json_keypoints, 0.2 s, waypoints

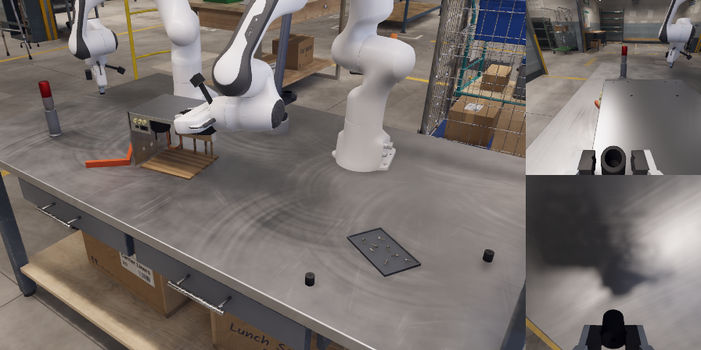R 148 -791 808, 0 0 -100, 50 87 0, 18. L 449 9 961, 16 -97 -18, -99 -17 0, 30. Camera 1266 853 1408, -71 -51 -48, -58 81 0
{"right": {"points": [147.9, -790.9, 928.2, 138.4, -808.1, 808.2, 157.5, -774.7, 808.1]}, "left": {"points": [429.7, 125.4, 982.5, 424.7, 4.8, 961.4, 473.7, 13.0, 961.4]}}

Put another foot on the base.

{"right": {"points": [147.9, -789.9, 930.2, 142.7, -799.0, 810.2, 152.7, -781.6, 810.2]}, "left": {"points": [429.6, 125.4, 982.6, 424.6, 4.8, 961.5, 473.7, 13.0, 961.5]}}
